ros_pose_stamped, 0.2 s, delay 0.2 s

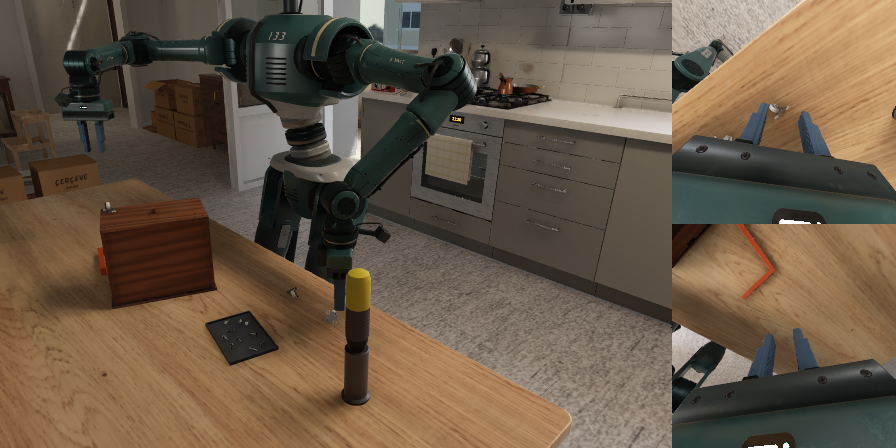R 483 -264 267, 1 -1 -100, 76 -65 1, 26. L 288 466 58, -1 0 -100, 71 71 0, 43. Base. Camera 895 1104 577, -63 -68 -38, -73 68 1
right_pose: {position: {x: 0.4829, y: -0.2641, z: 0.2665}, orientation: {x: 0.909, y: 0.416, z: 0.003, w: 0.005}}
right_gripper: {position: 0.0262}
left_pose: {position: {x: 0.2884, y: 0.4661, z: 0.0577}, orientation: {x: -0.383, y: -0.924, z: 0.001, w: 0.003}}
left_gripper: {position: 0.0431}
base: {forward: 0.0000, left: 0.0000, turn_left: 0.000}

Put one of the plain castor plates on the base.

right_pose: {position: {x: 0.4827, y: -0.2641, z: 0.2663}, orientation: {x: 0.909, y: 0.416, z: 0.003, w: 0.005}}
left_pose: {position: {x: 0.2828, y: 0.4598, z: 0.0576}, orientation: {x: -0.554, y: -0.832, z: -0.031, w: -0.010}}
left_gripper: {position: 0.0263}
base: {forward: 0.0000, left: 0.0001, turn_left: 0.000}
